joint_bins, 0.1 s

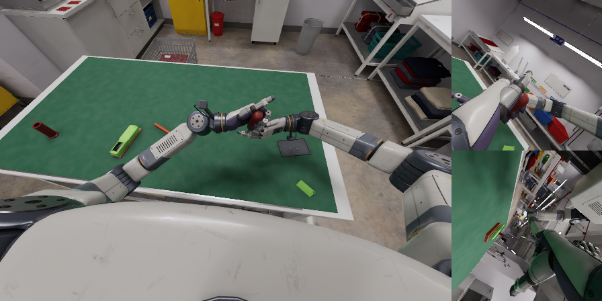R joints 60 40 -87 81 -13 57 -19, 531 -18 185, 46 89 -7, -89 46 -3, 73, tips 15 -12 123, 15 108 122, 6 44 75, -10 40 66, -21 39 60. L joints 25 27 -43 113 109 -33 16, 410 -81 314, -47 -88 -3, -86 47 -22, 0, tips 65 -96 79, 21 -36 83, 5 -32 75, -11 -31 71, -29 -45 77. Torso joints 724. Base. Head 9 60. Camera 116 10 658, 49 8 -87, 15 -99 0

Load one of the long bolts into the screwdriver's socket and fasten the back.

128 129 128 130 128 127 128 153 128 128 128 128 128 128 128 128 128 128 128 128 128 128 128 128 128 128 128 128 128 128 0 128 128 128 128 128 128 128 128 128 128 128 128 128 128 128 128 128 128 128 128 128
